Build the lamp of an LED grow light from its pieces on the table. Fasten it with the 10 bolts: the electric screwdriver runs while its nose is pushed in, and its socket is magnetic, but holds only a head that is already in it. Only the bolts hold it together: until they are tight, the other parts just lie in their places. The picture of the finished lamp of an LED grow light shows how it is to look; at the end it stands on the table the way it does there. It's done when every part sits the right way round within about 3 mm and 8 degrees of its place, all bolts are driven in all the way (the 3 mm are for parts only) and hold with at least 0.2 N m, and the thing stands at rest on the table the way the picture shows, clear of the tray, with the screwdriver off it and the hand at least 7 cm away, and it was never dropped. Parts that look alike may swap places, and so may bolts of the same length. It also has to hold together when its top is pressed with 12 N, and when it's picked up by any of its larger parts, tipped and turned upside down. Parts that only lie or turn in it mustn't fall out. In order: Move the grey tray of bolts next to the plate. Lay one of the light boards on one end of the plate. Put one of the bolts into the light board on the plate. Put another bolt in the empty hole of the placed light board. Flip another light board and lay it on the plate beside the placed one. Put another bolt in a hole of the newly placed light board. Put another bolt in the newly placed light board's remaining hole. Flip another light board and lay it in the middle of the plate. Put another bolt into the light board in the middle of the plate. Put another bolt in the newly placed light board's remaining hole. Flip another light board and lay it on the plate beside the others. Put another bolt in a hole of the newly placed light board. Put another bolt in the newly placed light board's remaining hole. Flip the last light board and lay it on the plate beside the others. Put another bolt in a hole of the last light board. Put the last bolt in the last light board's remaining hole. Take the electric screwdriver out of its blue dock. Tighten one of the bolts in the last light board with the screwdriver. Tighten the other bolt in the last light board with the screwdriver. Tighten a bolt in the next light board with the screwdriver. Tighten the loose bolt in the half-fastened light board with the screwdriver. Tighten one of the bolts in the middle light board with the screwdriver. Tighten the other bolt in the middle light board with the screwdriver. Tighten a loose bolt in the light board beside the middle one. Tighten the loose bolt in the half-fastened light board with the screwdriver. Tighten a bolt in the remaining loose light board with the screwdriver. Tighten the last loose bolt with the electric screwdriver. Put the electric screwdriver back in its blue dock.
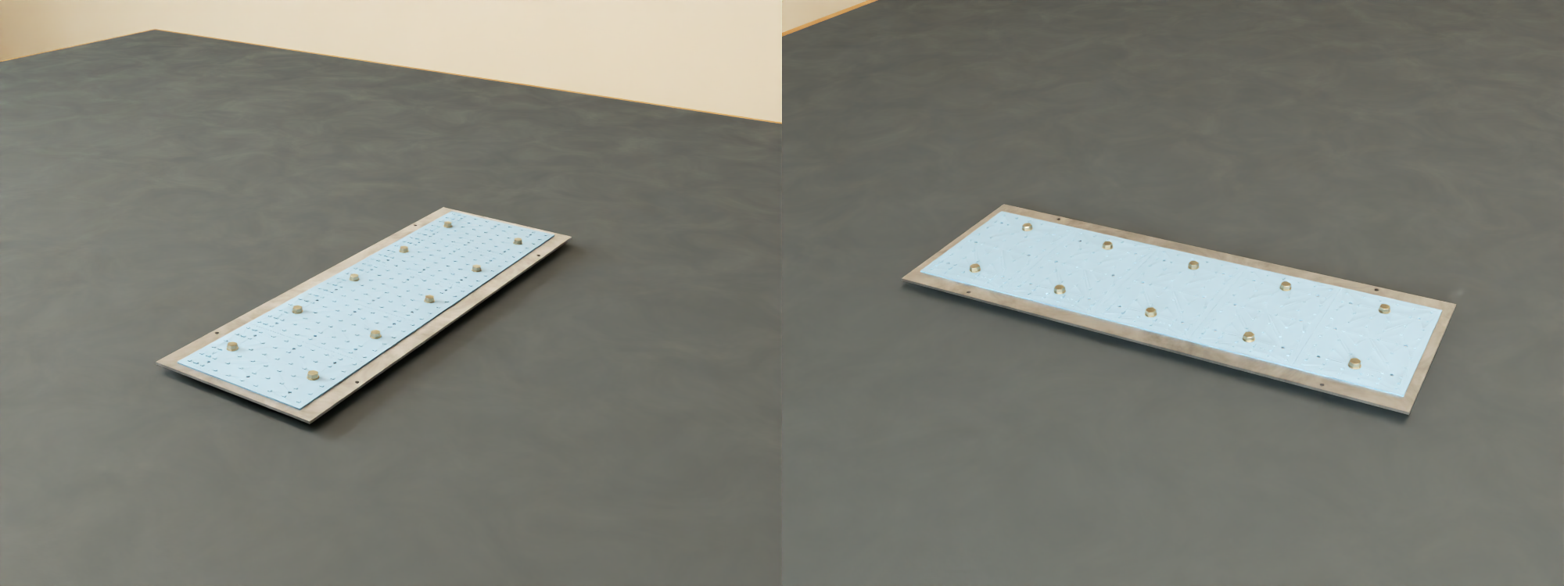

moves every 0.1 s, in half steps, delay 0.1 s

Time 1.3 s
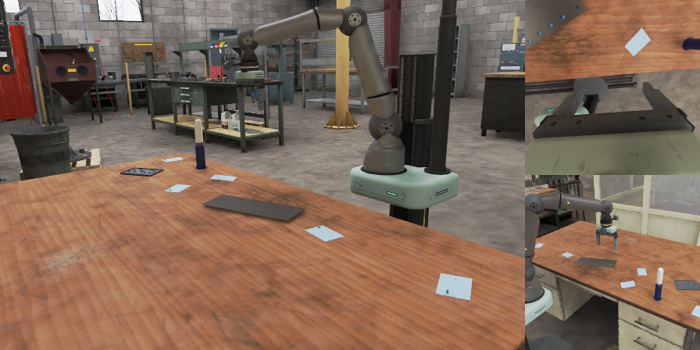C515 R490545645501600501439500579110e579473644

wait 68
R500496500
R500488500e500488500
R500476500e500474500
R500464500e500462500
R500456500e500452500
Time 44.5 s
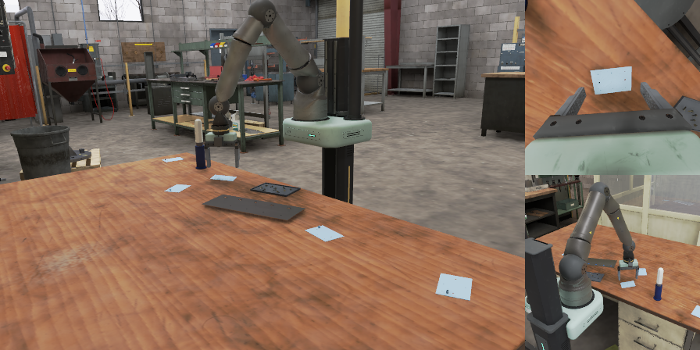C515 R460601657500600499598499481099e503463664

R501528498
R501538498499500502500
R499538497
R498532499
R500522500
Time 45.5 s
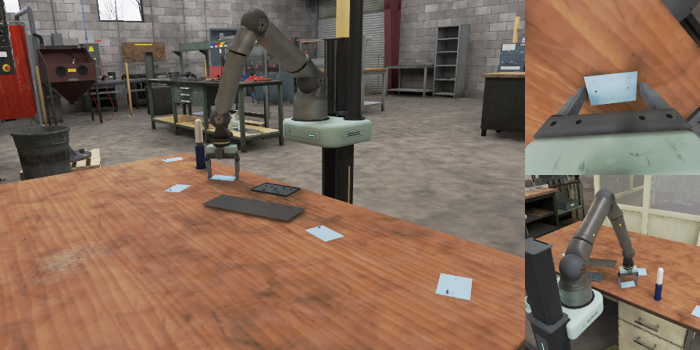C515 R460613656500600499598500482098e496470662

hold
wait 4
R500502500500500500496
hold
R500502500500500500496
hold
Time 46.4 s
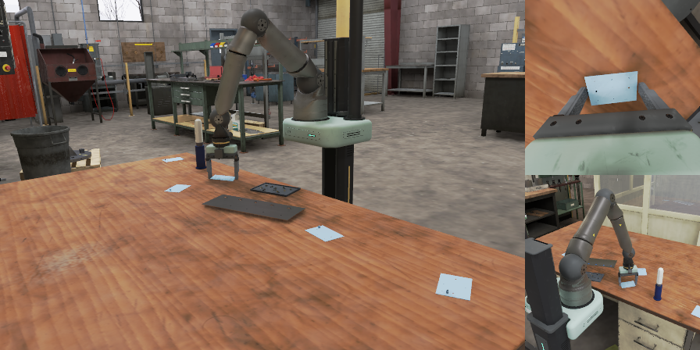C515 R460613656500600499598500482091e496470662

R502502501500500500496
hold
R502502501500500500496
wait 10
R500500500
R500498500
R498488499
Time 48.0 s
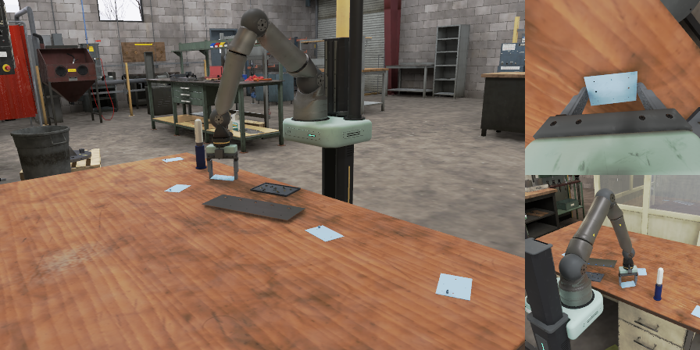C515 R460613657500600499598500481088e496470662

R501476498
R505468493500494500500
R508464486500484500500
R513468475500470500500
R518474462500456500500
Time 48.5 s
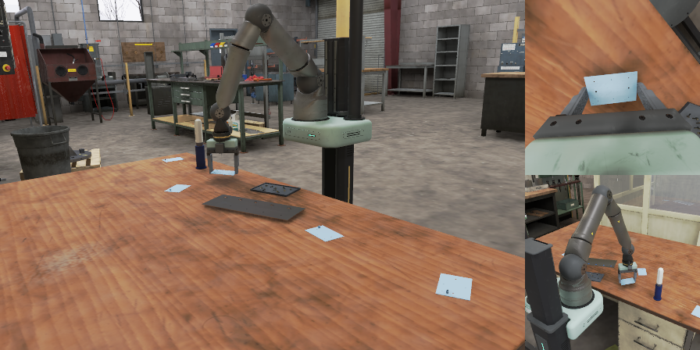C515 R461605654500600499600500491088e502464663

R524480454500444500500
R528488449500436500500
R528492444500434500500
R528492443501434498500
R528490443501434498500
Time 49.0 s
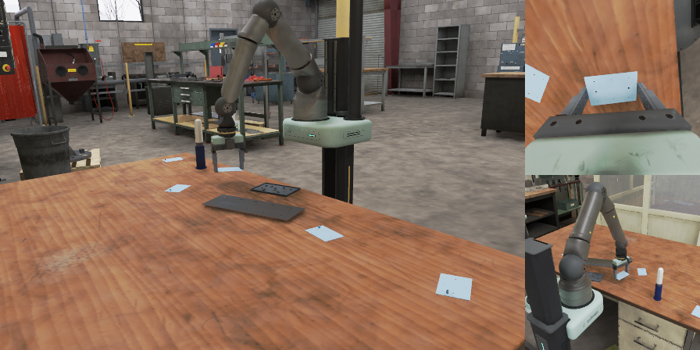C515 R468601640501600499588500547088e508462660

R530492443500434500500
R530494445500434500500e506500496
R530496445500434500500
R530496445498436499500
R532496444498434499500
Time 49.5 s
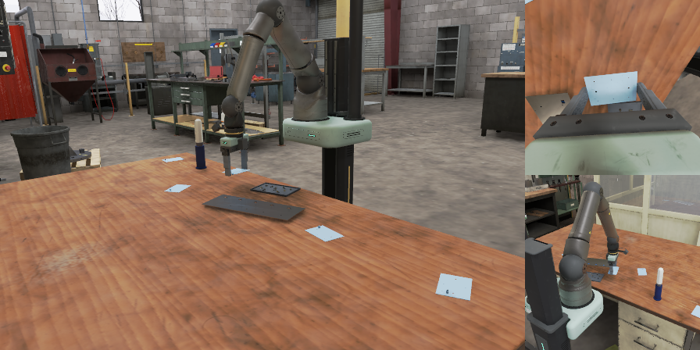C515 R477599625502600500542499591088e510462658

R531496446500434500500
R531496448500434500500
R529496447500434500500
R527496446500434500500
R528496444500434500500
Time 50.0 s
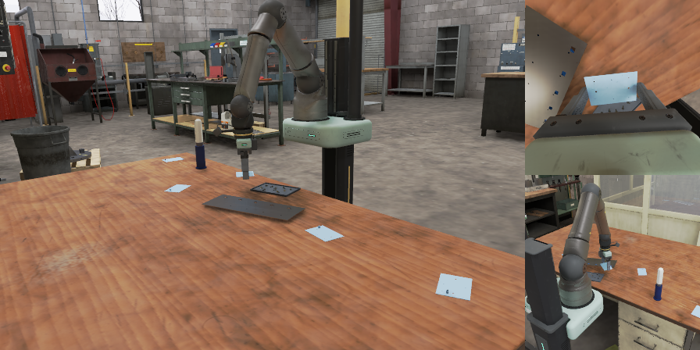C515 R485598610502600501478499598088e511465655

R529498447500434500500
R529500447500434500500
R530500445498434499500
R530500445498434499500
R528500444499434502500
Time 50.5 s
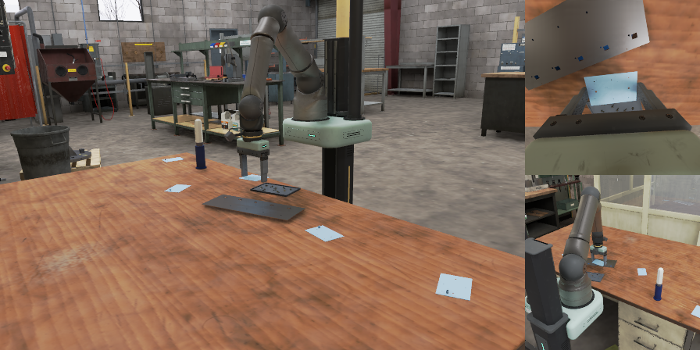C515 R493597595501600502423500564088e511470650

R530500443499434502500
R530500443500434500500
R528502444500434500500
R527502446498434499500
R528502444498434499500
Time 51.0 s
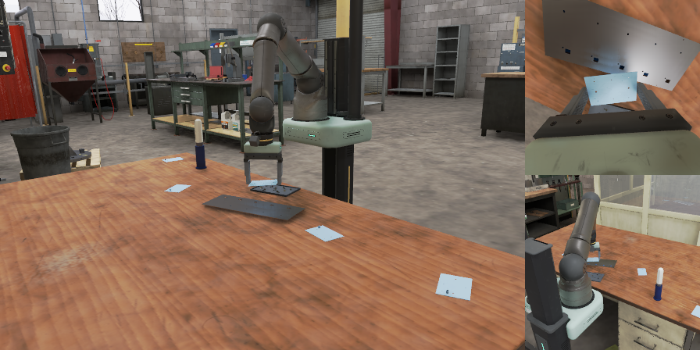C515 R501598579500600502400500505088e510479645

R528502443500434500500
R530502443500432500500
R530504445500434500500
R529506447497436501500
R529506447497436501500
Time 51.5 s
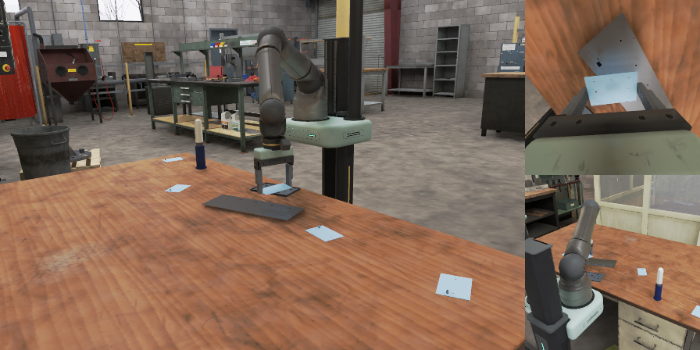C515 R509598564499600502418500443088e511490638

R524508454500446500500
R517516464500458500500
R512520477498472499500
R507520488500486500500
R502518494500494500500
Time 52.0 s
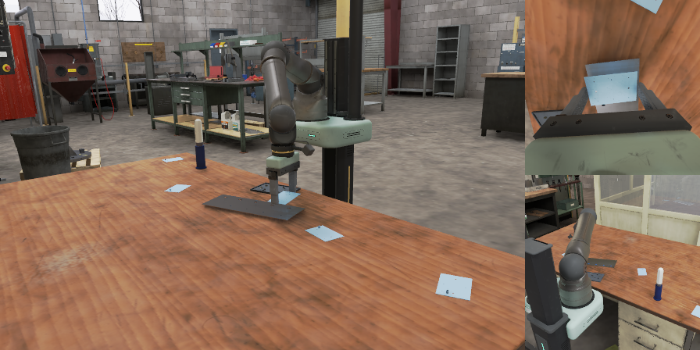C515 R514602554499600501447500415088e513501633

R501514498
R499508502
hold
hold
hold
hold
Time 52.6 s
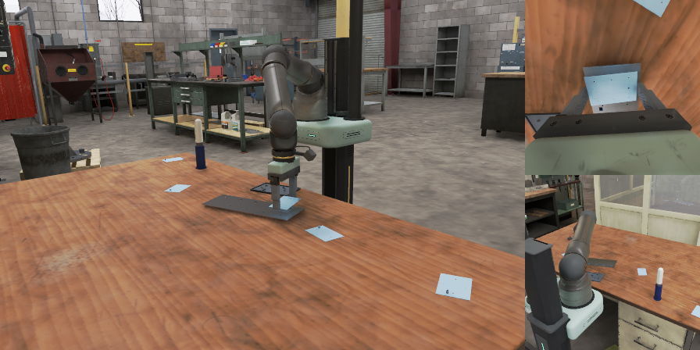C515 R514605553499600501448500414088e513502633

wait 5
R501504498
R501508498
R503512499
R503512499500502500500
R501514498
R498514499
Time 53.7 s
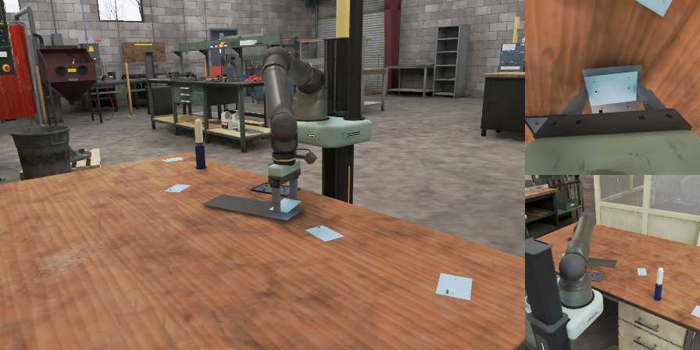C515 R515607553499600501448500415088e514505632

R498512499
R500510500
R500508500
R500506500
R501504498
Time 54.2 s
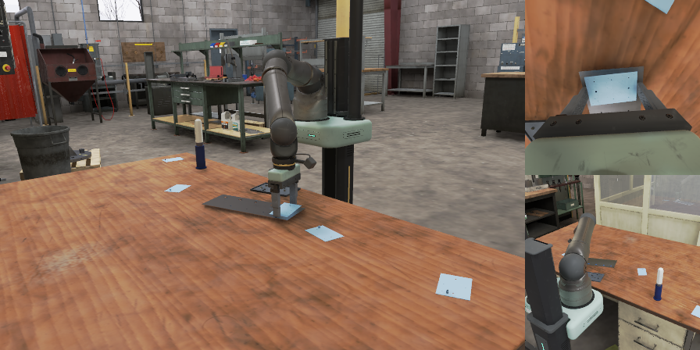C515 R514610553499600501448500415088e514507632

R503504499
hold
hold
hold
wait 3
R500502500502500501514
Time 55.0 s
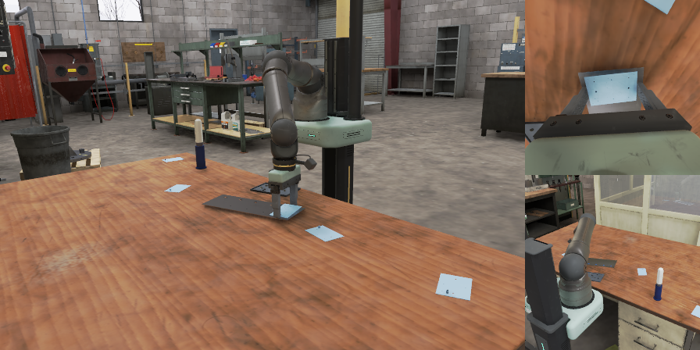C515 R515611553499600501448500415088e514507631

R500502500502500501503
R498504499500500500500
R499504502500500500506
hold
hold
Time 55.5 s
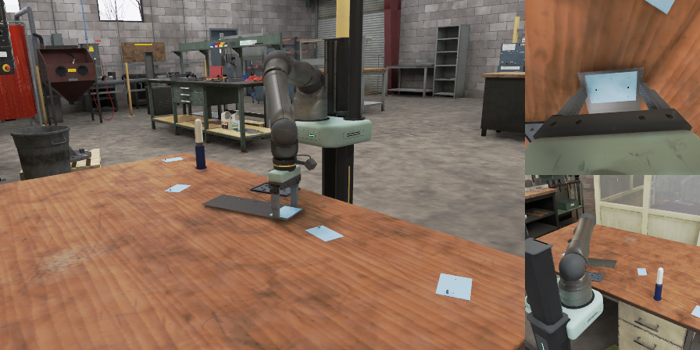C515 R514611553498600501448500415097e514507631

R500498500
R499492502
R500478500
R501464498
R501464498
R501472498
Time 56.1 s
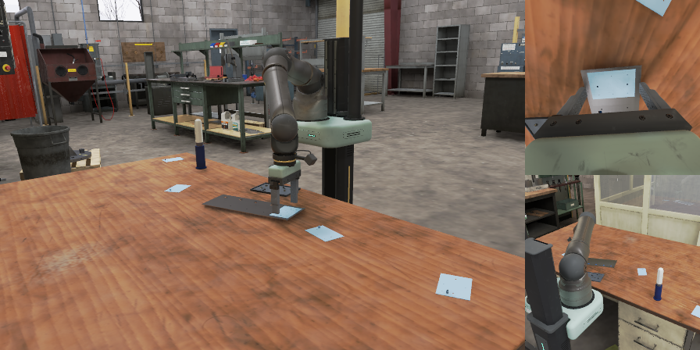C515 R515605553498600501448500415097e514503632

R501482498
hold
hold
hold
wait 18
R499498502500500500460
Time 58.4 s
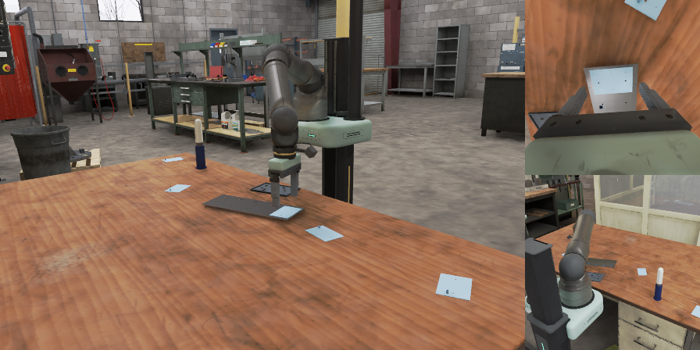C515 R515602552498600501448500415097e514501633

R500490504500500500460
R500480511503498503460
R500474526507492514460
R498474547511484524460e518450510
R493478569516476535460
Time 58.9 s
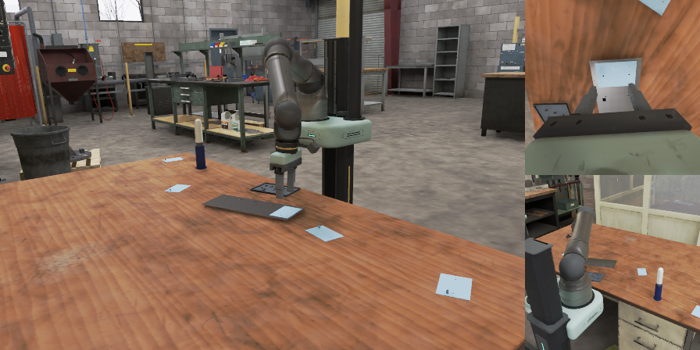C515 R515597559488599505453499411057e516493634

R486486585521472543460
R487492594520470550467
R486496596519468553500
R488500597515468556500
R490504596513468557500
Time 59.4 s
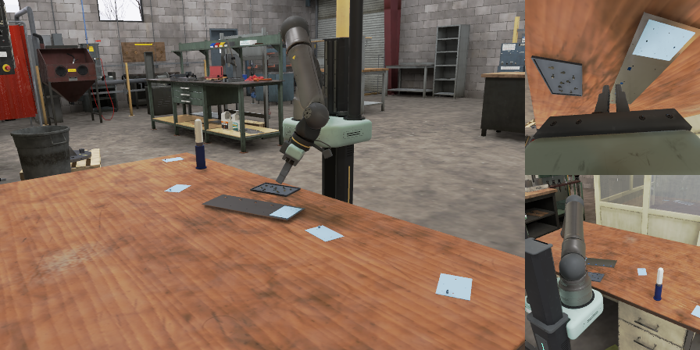C515 R510595584442581510482499402010e535478636

R491508594508468558500
R490514591505468556500e593518485
R493516579501472550500
R495518563499476543500
R497524542500482530500
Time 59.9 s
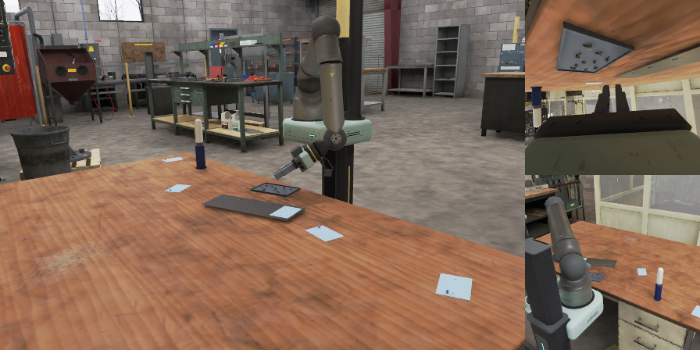C515 R508598606410543491510500401010e559483632

R499530528499490519500
R500532515499496508500
R502528505501498503500
R500522500
R500514500
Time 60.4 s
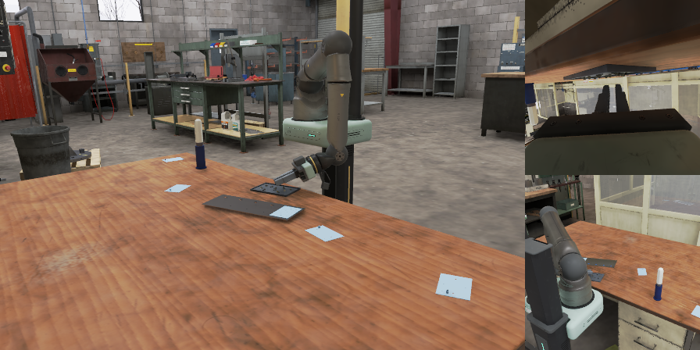C515 R508605610408535486516501401010e564494628

R500506500
hold
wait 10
R500504500500502500500
R499508502500504500500
R501510503500504500500
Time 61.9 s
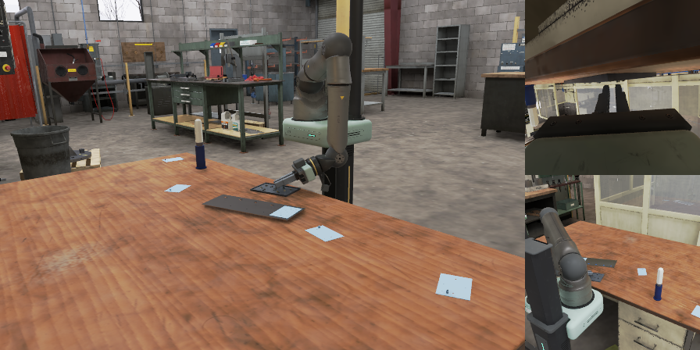C515 R508606610407536487515501401010e563495628

R501510503500504500500
R500508500
R498506499
hold
hold
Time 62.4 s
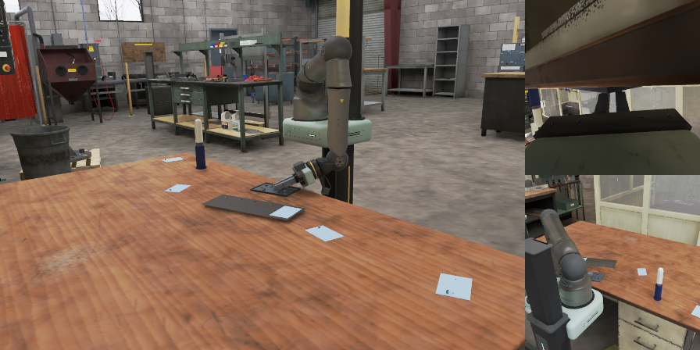C515 R507609611407535489512501401010e563497627

hold
hold
hold
hold
hold
hold
hold
hold
hold
hold
R502500501
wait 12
R500500500500500500497
hold
hold
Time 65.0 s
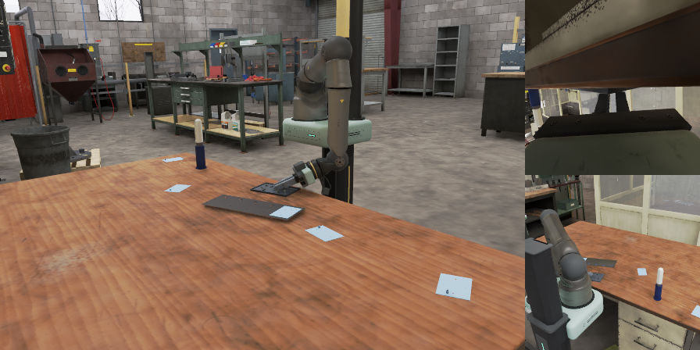C515 R508609611407536489512501401004e563497627

R500500500500500500497
hold
hold
hold
hold
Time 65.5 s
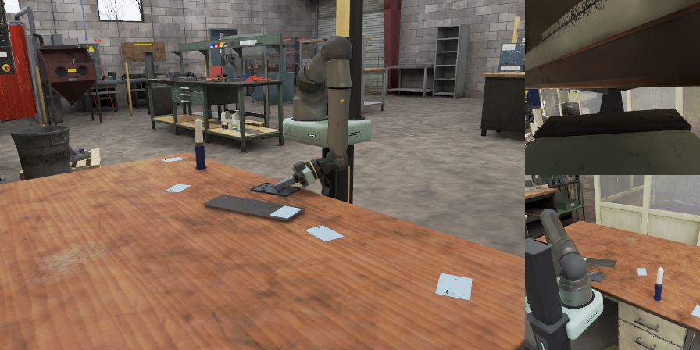C515 R508609611407536489512501401000e563497627

hold
hold
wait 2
R500500500500500500510
hold
hold
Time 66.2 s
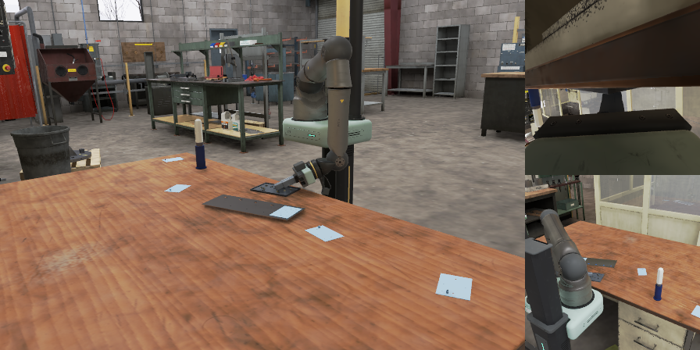C515 R508609611407536489512501401010e563497627

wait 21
R500496500
R500490500
R501480503499500497500
R503472503500500494500
R507468505503500482500
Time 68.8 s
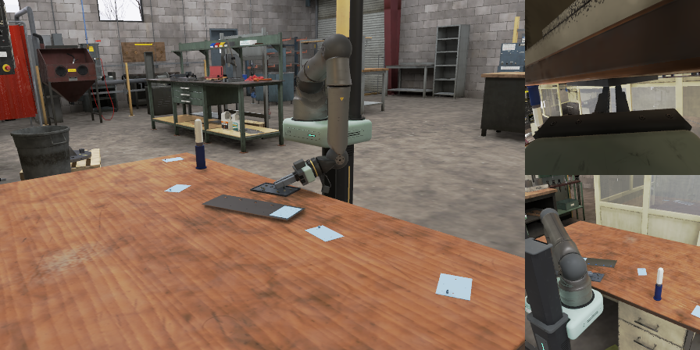C515 R508605611408537489512501401010e563492629

R512468507504500469540
R514474512504500454540
R519484512507500442540
R518492510509502437540
R519498506508502434540
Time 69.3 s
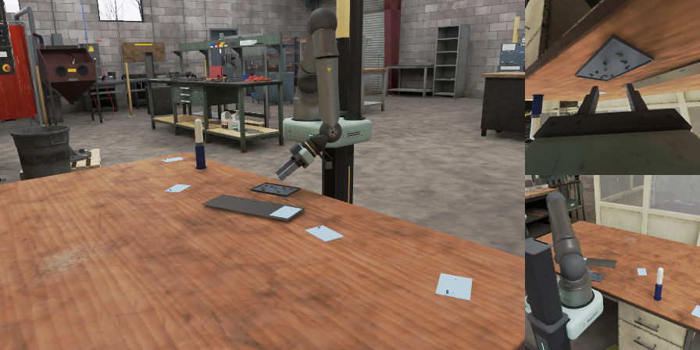C515 R512599614430570492513501401066e546467642

R519500506509500432529
R521500507509500432500
R518498503506500440500
R516498503505500448500
R512498503504500460500
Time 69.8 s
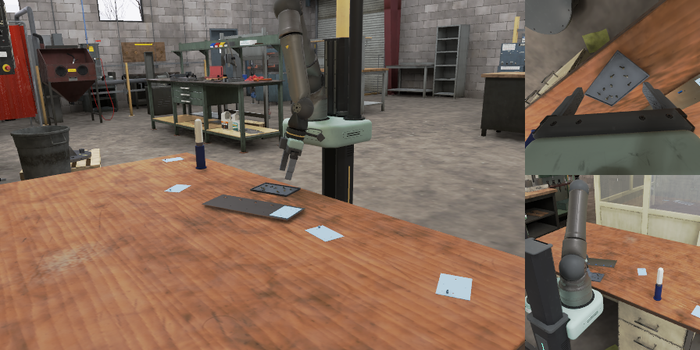C515 R518599616481598499513501401110e515460657

R508500501503500473500
R506502500502500486500
R503502499500502494500
hold
R500500500
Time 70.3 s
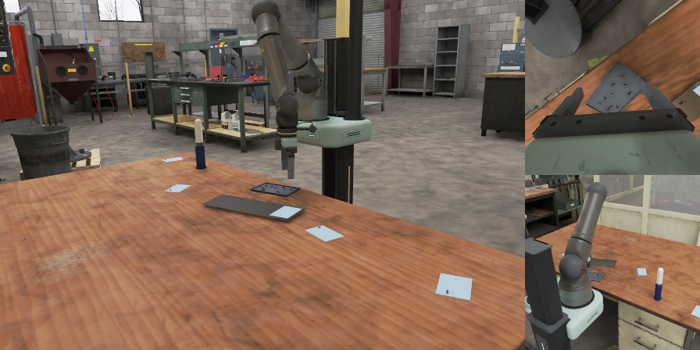C515 R520599616499600500513500401110e505463661

hold
hold
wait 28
R500500500500500500460
R500492500500500500460
R498484499498500504460
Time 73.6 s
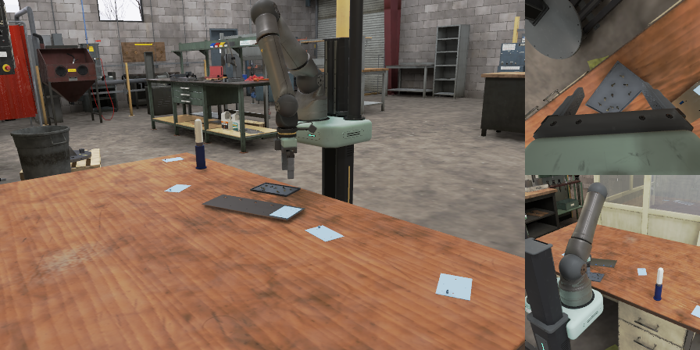C515 R520599616499600500513501401077e505462662

R496480500499498513460
R494480500498498521461
R489484500497500533500
R485490500496500546500e608480465
R484496497494500556500
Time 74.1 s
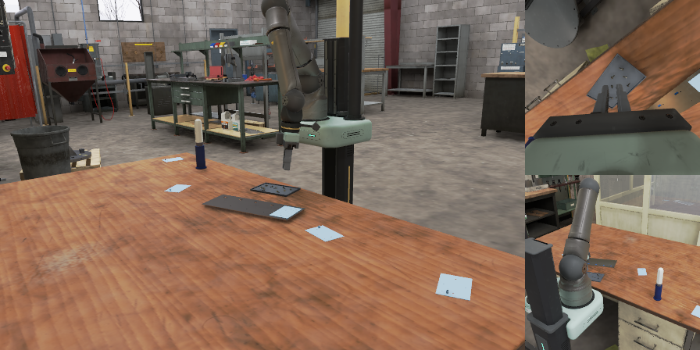C515 R517594616478598498513501401013e524456658

R480502500492500560500
R480504500492498562500
R480508500491496563500
R481512499491496563500
R483514499490494559500
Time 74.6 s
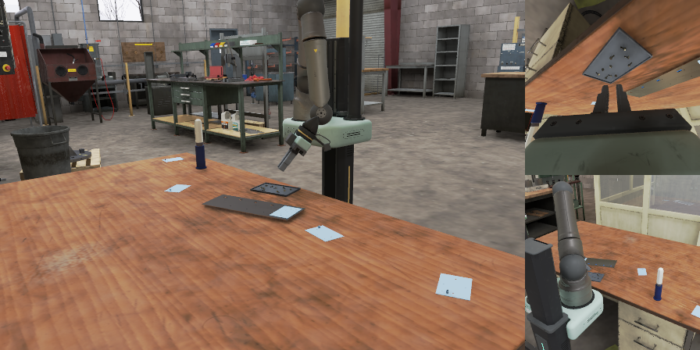C515 R512595616429570490515501401013e551467641

R484518502491494553500
R488522504493494543500
R493528501495496528500
R497532501497498518500
R500532500
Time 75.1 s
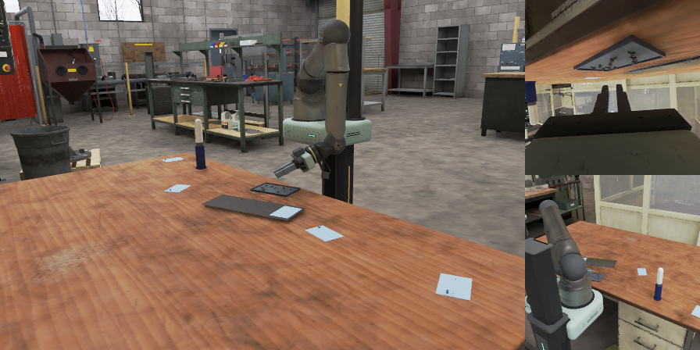C515 R508600616409537482519500402013e565489630

R500528500
R498518499
R498512499
hold
hold
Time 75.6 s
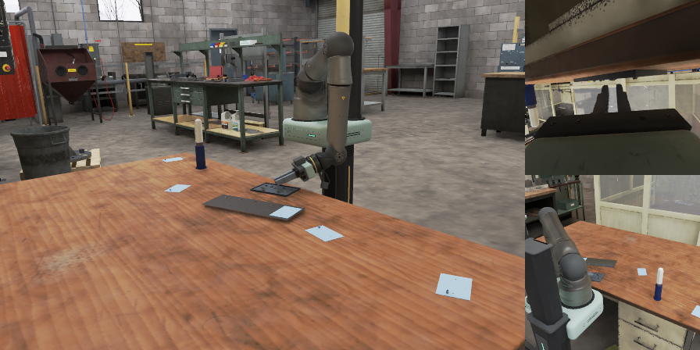C515 R508606616408535482519501402013e565494628

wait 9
R500502500
R500506500500498500500
R497510501
R497512501502498501500e493512495
R500510500
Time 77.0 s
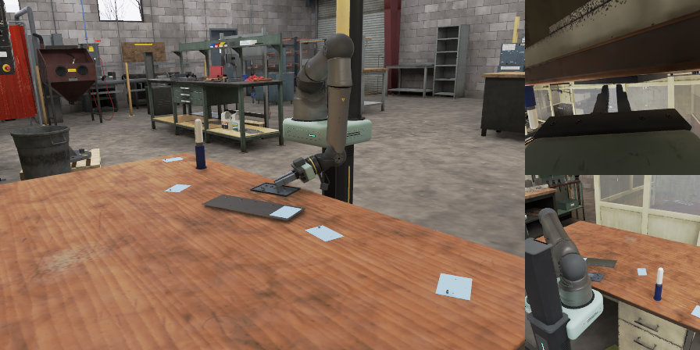C515 R508607616408535481520501402013e565496628

R501506498
hold
hold
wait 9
R502502501
hold
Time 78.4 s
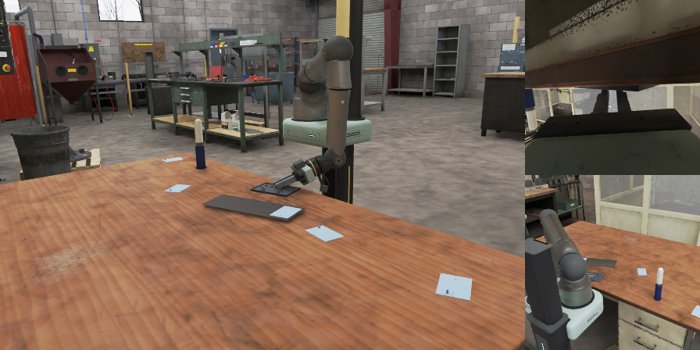C515 R508609615408535481521501402013e564497627

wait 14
R500498500
hold
hold
hold
hold
hold
hold
hold
hold
hold
hold
hold
hold
R502500501500498500497
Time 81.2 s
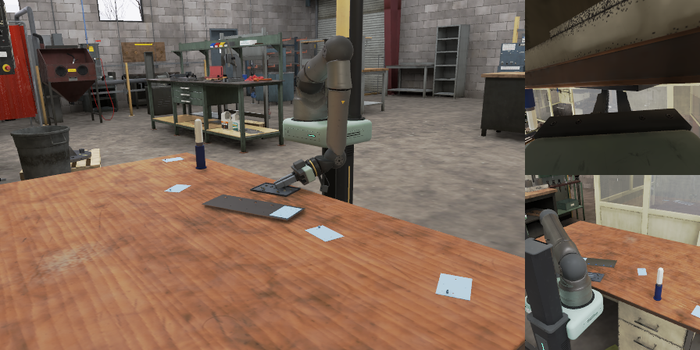C515 R508609616408535481521501402013e564497627

hold
R500498500500500500497
hold
R499500502500500500497
hold
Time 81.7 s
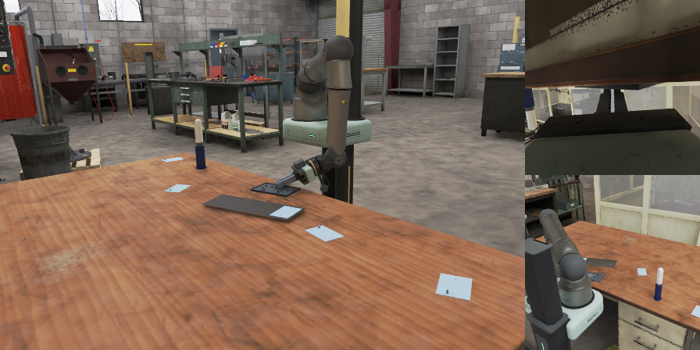C515 R508608616408535480521501402000e565497628

hold
hold
hold
hold
hold
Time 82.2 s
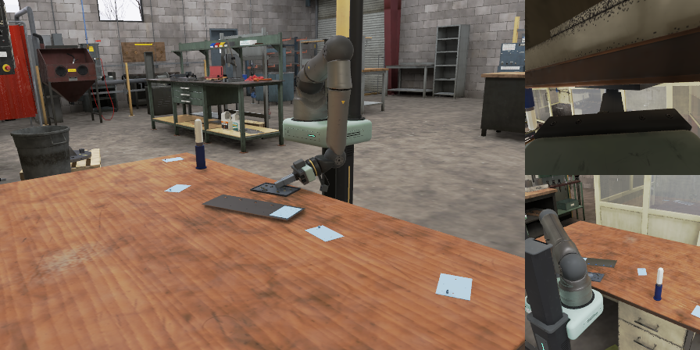C515 R508608616408535480521501402000e565497627

hold
hold
hold
R500500500500500500513
hold
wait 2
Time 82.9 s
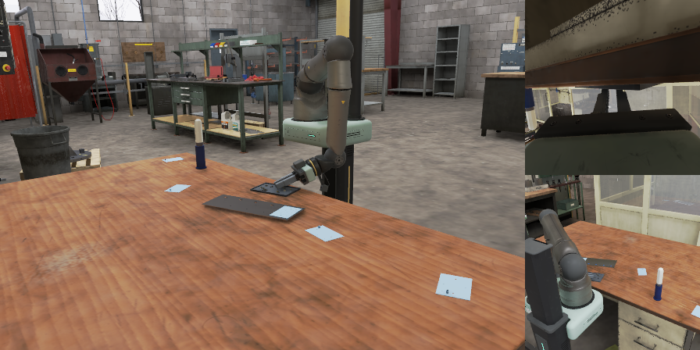C515 R508608616408535480521501402013e565497627

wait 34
R499492502
R498482504500502500500
R495472507501510498500
R491464511500520496500
R488466514500528494500
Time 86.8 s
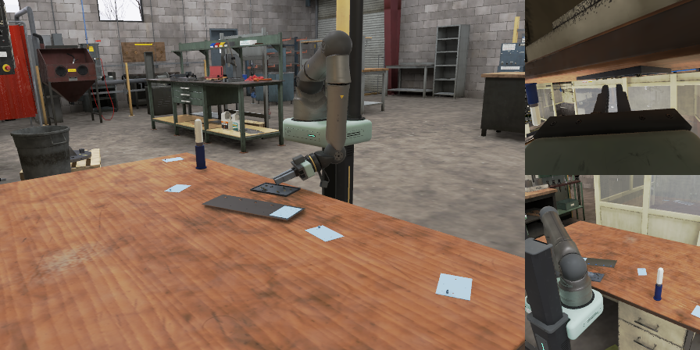C515 R507602618408537488514501401013e562490629

R486476518500532494500
R489496515500528496500
R494514508501522498500
R498524504500514500500
R500526500
